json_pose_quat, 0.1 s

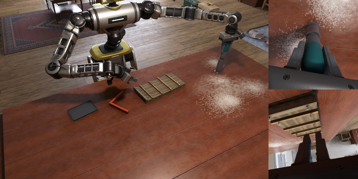R 340 -3 112, -11 74 -66, -99 -12 3, 11. L 394 621 177, 0 0 -100, -15 -99 0, 34. Base. Camera 1241 -427 880, -69 32 -65, 43 90 -1
{"right": {"position": [0.340, -0.003, 0.112], "rotation": [0.262, -0.678, 0.608, 0.318], "gripper": 0.011}, "left": {"position": [0.394, 0.621, 0.177], "rotation": [0.001, -0.997, 0.078, -0.001], "gripper": 0.034}, "base": [0.000, 0.000, 0.000]}

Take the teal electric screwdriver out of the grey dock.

{"right": {"position": [0.340, -0.004, 0.112], "rotation": [0.263, -0.678, 0.608, 0.318]}, "left": {"position": [0.394, 0.622, 0.196], "rotation": [0.001, -0.997, 0.078, -0.002], "gripper": 0.000}}
